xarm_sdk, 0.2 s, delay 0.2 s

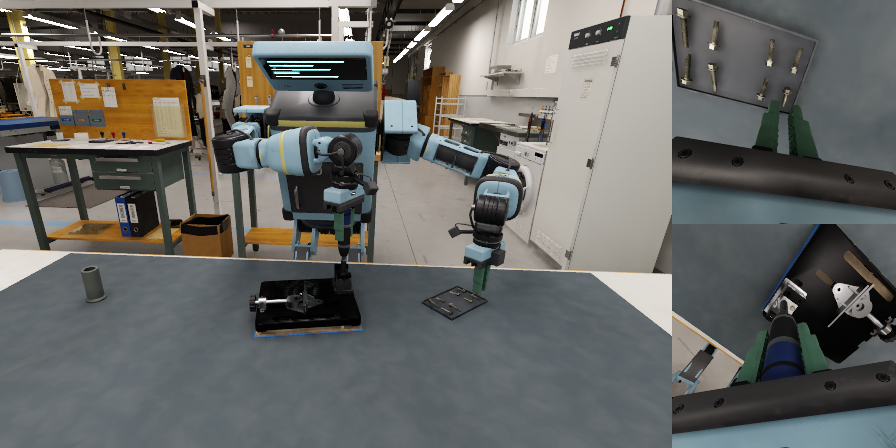R 481 87 943, 0 0 -100, 86 -51 0, 31. L 467 443 803, 1 0 -100, -67 74 0, 12. Base. Camera 1337 122 1271, -94 -6 -33, -7 100 1
right.set_servo_cartesian([481.3, 87.3, 943.0, -180.0, 0.0, 59.6])
right.set_gripper_position(242)
left.set_servo_cartesian([466.8, 442.7, 802.7, -179.7, 0.4, -137.6])
left.set_gripper_position(93)
base.move(0.0, 0.0, 0.0)

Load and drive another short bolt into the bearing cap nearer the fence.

right.set_servo_cartesian([481.4, 87.4, 938.1, -180.0, 0.0, 59.6])
right.set_gripper_position(2)
left.set_servo_cartesian([466.6, 442.7, 802.8, -179.7, 0.5, -137.6])
base.move(-0.1, 0.1, 0.0)
